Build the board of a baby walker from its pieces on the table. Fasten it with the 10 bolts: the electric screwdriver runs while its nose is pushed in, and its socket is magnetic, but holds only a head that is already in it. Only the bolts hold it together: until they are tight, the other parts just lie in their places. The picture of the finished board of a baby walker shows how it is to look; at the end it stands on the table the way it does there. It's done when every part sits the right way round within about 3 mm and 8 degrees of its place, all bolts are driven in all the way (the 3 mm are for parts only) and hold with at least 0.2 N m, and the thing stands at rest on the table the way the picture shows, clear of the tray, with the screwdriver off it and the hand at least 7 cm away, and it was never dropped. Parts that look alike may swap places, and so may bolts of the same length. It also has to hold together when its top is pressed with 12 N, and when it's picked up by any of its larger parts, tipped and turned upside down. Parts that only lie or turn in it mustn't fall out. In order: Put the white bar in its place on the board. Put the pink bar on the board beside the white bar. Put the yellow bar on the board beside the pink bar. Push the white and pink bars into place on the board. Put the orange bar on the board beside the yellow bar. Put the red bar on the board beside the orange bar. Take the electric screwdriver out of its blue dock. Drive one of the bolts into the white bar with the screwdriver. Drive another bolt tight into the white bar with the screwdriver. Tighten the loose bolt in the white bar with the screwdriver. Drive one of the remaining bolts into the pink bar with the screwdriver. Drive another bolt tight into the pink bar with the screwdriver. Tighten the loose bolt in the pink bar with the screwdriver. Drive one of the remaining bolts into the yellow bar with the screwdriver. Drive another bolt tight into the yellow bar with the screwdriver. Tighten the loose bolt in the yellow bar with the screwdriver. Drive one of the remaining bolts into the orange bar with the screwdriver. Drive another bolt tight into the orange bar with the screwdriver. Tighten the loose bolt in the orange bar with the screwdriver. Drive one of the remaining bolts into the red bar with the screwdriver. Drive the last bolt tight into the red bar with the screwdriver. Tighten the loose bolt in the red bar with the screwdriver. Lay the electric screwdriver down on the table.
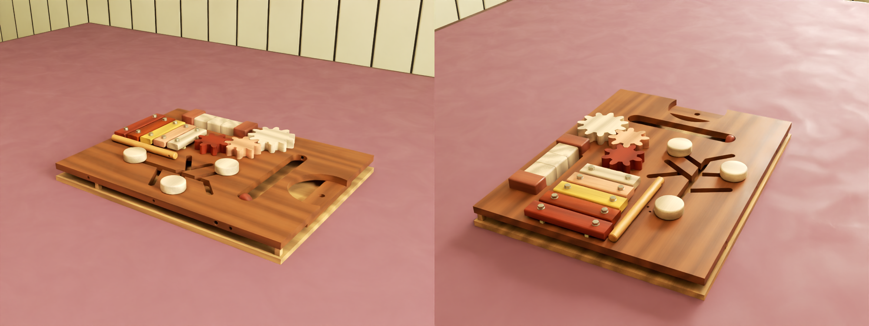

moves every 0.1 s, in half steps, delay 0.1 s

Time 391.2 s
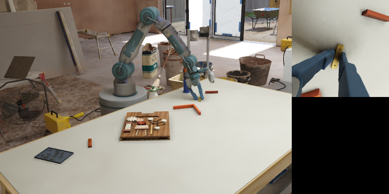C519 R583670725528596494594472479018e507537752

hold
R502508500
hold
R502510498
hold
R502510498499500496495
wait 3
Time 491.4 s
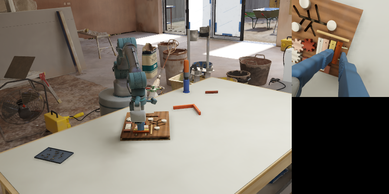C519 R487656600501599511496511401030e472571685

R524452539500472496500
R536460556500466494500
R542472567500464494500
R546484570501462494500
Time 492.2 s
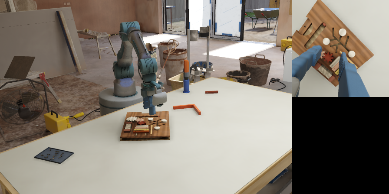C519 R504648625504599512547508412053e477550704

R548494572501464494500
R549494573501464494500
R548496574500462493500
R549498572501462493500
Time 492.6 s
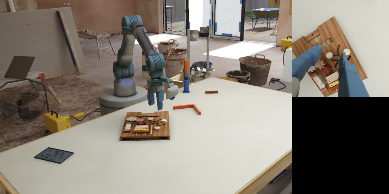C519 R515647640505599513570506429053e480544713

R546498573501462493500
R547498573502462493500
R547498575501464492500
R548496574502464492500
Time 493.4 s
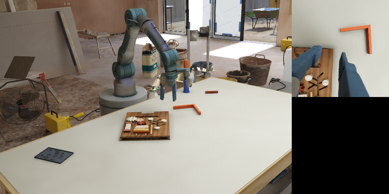C519 R535647671507598516597497477053e485536729

R549498571500462492500
R548498574501462492500
R548498575501462492500
R548498574502464492500
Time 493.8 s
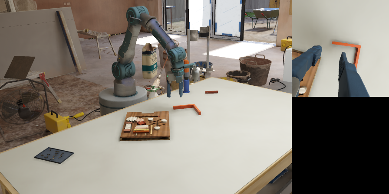C519 R546647687507598518599492506053e488534736

R549498574503464492500
R548498574501462492500
R549498574502462492500
R548496575503462490500
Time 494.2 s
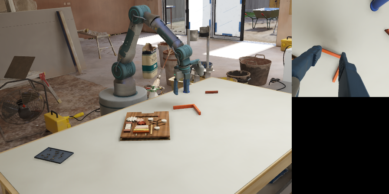C519 R557647702506598521593487533053e492533741

R546496576502464490500
R546494575502464492500
R547492575502462492500
R548492572501462491500
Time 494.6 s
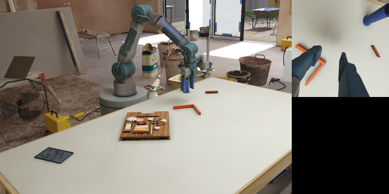C519 R568647718506597523579482558053e496533747

R548492572502464491500
R548494572502464491500
R548498573503462492500
R549502574502462490500
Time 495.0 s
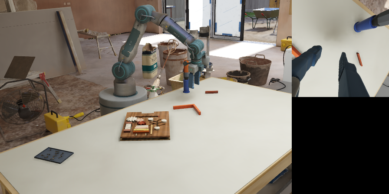C519 R578646734505597525559477578053e501535751

R549504575503464490500
R548510574504464491500
R546518571503462492500
R542530567502462490500
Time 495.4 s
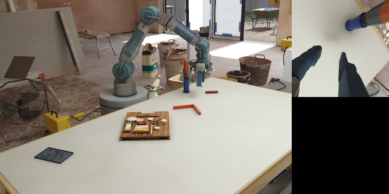C519 R589649750503596527534474590053e509538755

R538544561503464490500
R528550544504468491500
R515552526502474491500
R504536512501482494500
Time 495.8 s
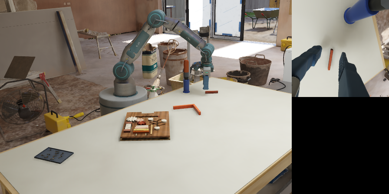C519 R596658759502596529511471595053e516542757

R498516502
hold
hold
R498496500
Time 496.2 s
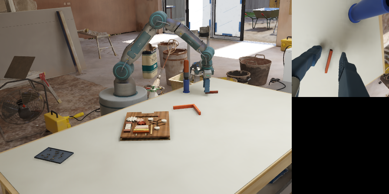C519 R596662760502596529505471595053e519545757

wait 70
R500500500498500500487
R512508503492500500500
R522516505486498501500
R526520506482498501500
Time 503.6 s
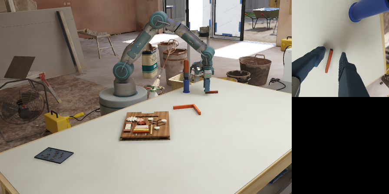C519 R598663761501597526506474596039e522546759

R526520507482500499500
R526516507484500499500
R522514505486500501500
R512508505490500501500
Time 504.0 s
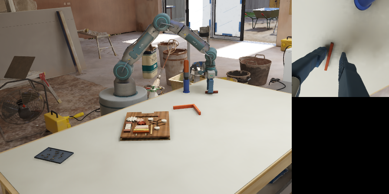C519 R604668762500599513505487599040e527550763

R500502506
R496496506500500498500
R498496508
R498498508
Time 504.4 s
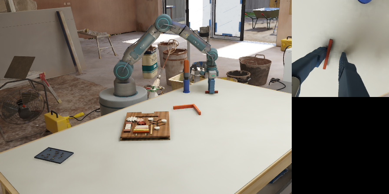C519 R605669763501599510505490599040e527550764

R498498506
hold
hold
R498490500
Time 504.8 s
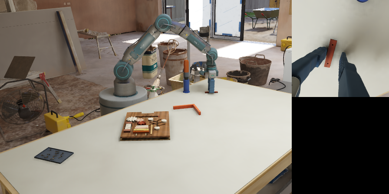C519 R605669764501599511505489599040e527550764

R498484500
R498486500
hold
hold
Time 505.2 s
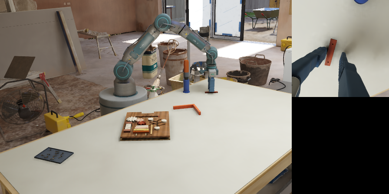C519 R605667764501599511505489599040e526549764

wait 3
R496490498502500500513
R494478498
R480472495508500500500
R459476490518500499500
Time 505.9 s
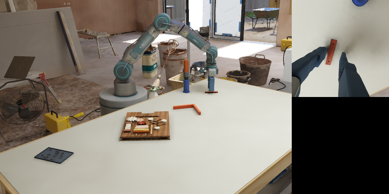C519 R604664764501599513505487599051e524548763

R449484485524500499500
R455492486524500499500
R470498492516500499500
R484498497508500500500
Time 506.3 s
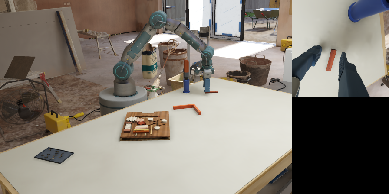C519 R595663761502596529505471596053e519544758

hold
hold
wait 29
R498496500500500500472
R498506498
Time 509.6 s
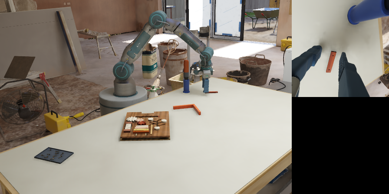C519 R595662761502596530505470595053e519544757

R498522498
R498532496
R496532496
R496524496
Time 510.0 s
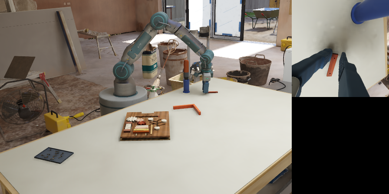C519 R595669760501595530505470595025e522547756

R496512498500500500494
R498506500
R500504500
hold
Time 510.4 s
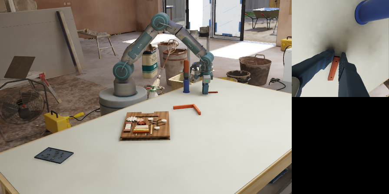C519 R594670759501596529505471595018e522547756

R498506502
R498508502
hold
hold
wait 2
